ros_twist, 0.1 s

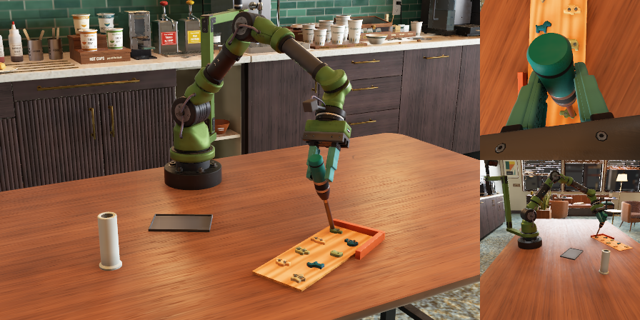R 435 -315 164, -3 -55 -83, -98 18 -8, 32. Camera 664 -1599 605, -29 91 -30, 95 31 0

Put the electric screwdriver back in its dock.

twist: {linear: {x: -0.011, y: -0.034, z: 0.004}, angular: {x: 0.21, y: -0.10, z: 0.02}}
gripper: {position: 0.000}
